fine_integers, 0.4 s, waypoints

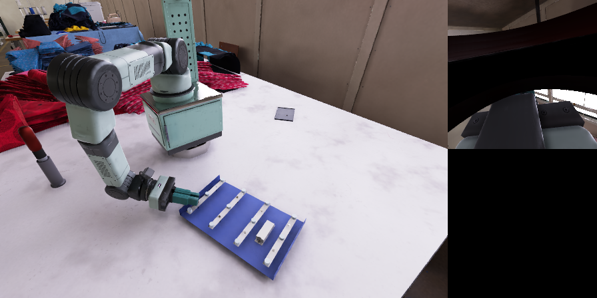R 340 -142 52, 65 74 -18, -75 66 0, 6. Camera 772 -308 553, -69 44 -58, 56 83 -3
33952,-14225,5165,-7346,16343,6176,623

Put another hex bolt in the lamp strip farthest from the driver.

33856,-14165,5004,-7349,16344,6172,362
